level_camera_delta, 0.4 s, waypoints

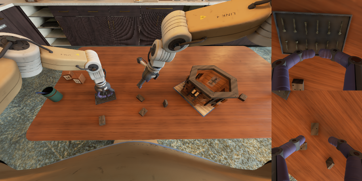R 48 405 330, -19 96 19, 70 0 71, 48, tips 0 -32 146, 0 32 146. L -208 559 334, -3 100 -1, 92 4 39, 6, tips 0 12 130, 0 -11 130. Base. Head 0 55. Camera 586, 0 82 57, 100 0 0

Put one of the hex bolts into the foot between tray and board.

R500500500500500500501t500500500i500501500 L499528501500500500499t500500499i500501500 E500500
